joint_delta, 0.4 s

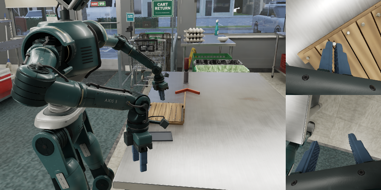R joints 79 72 -103 114 77 -70 15, 375 -335 151, 0 0 -100, 50 -87 0, 56. L joints 50 77 -85 76 79 -46 49, 392 581 56, 15 14 -98, 68 -73 0, 6. Torso joints 475. Base. Camera 496 -1068 631, -13 94 -32, 99 13 -2

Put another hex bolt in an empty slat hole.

L497497499498498504502494 B500500500
